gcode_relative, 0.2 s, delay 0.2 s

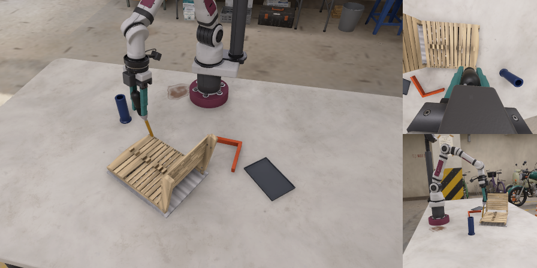R 364 -150 197, 12 -7 -99, -46 -89 1, 31. Camera 993 191 765, -69 -16 -70, -22 98 -1

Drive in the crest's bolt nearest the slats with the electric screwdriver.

G91 G1 X-5.1 Y1.1 Z-3.1 A-1.1 B-1.8 C0.1 S0.0
